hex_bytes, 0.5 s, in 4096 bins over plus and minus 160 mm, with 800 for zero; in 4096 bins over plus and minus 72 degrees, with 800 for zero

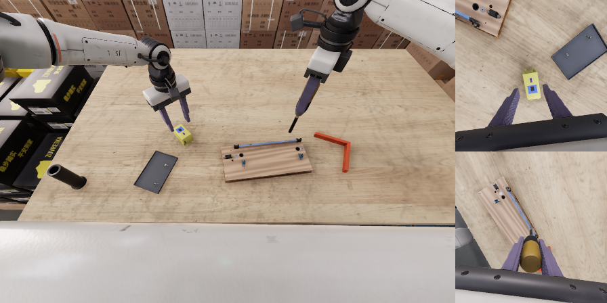R 220 370 390, 0 100 0, 51 0 86, 34. L -179 508 432, 0 100 0, -77 0 -64, 58. Base. Camera 592, 0 86 52, 100 0 0

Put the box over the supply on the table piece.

800800800800800800CF77EC8128898008008008B4800800800
